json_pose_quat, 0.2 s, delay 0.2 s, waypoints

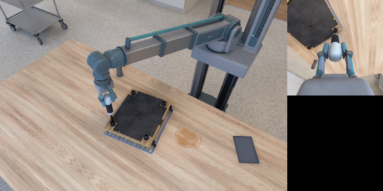R 811 -220 260, -1 1 -100, 94 -33 -1, 36. Base. Camera 1216 299 1032, -52 -40 -76, -59 80 -2
{"arm": {"position": [0.811, -0.220, 0.260], "rotation": [0.006, -0.816, -0.578, 0.000], "gripper": 0.036}, "base": [0.000, 0.000, 0.000]}

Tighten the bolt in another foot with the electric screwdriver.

{"arm": {"position": [0.808, -0.223, 0.276], "rotation": [0.004, -0.816, -0.578, -0.001], "gripper": 0.000}, "base": [0.000, -0.001, 0.000]}
